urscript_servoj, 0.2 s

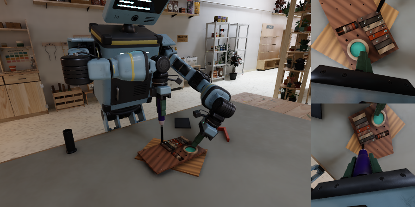R joints 105 20 -90 106 -96 89 7, 422 -30 193, 1 1 -100, 98 -19 1, 35. L joints 79 12 -63 50 86 -89 -101, 533 72 44, -34 -41 -84, -76 64 0, 0. Torso joints 456. Base. Camera 1022 -445 472, -80 51 -31, 55 83 -3
servoj([1.8327, 0.3410, -1.5669, 1.8425, -1.6754, 1.5595, 0.1219]) # right
rq_move(175) # right
servoj([1.3709, 0.2150, -1.0932, 0.8668, 1.5060, -1.5492, -1.7550]) # left
rq_move(255) # left
set_torso([0.456])
set_base([0.000, 0.000, 0.0000])

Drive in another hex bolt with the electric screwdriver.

servoj([1.8331, 0.3396, -1.5665, 1.8376, -1.6740, 1.5604, 0.1184]) # right
rq_move(208) # right
servoj([1.3646, 0.2103, -1.0999, 0.8540, 1.4976, -1.5415, -1.7609]) # left
